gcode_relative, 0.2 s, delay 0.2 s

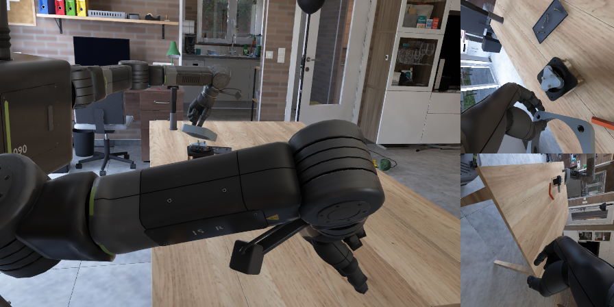R 678 -200 251, 56 18 -81, -43 90 -10, 11, tips 15 29 125, 15 66 125, 6 43 74, -10 40 66, -22 39 60. L 220 711 174, -21 -50 -84, 47 -81 36, 10, tips 17 -34 124, 24 -59 125, 6 -59 125, -10 -43 56, -21 -42 51. Base. Camera 590 -631 536, -16 94 -31, 98 19 5

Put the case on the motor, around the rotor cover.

T1 G91 G1 X0.0 Y0.0 Z0.0 A0.0 B0.0 C0.0 S11.1
T2 G91 G1 X-8.3 Y17.4 Z1.3 A5.5 B-0.7 C6.2 S0.0
